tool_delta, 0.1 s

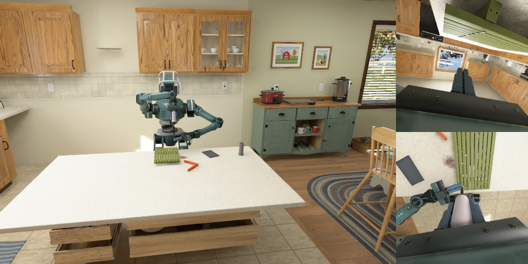R -207 489 2052, 0 100 0, -95 -1 -32, 33. L -199 683 2055, -91 12 -39, 40 0 -92, 2. Base. Camera 1568, 0 29 96, 100 0 0

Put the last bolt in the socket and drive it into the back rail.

R500500505500500500468 L500500500500500500498
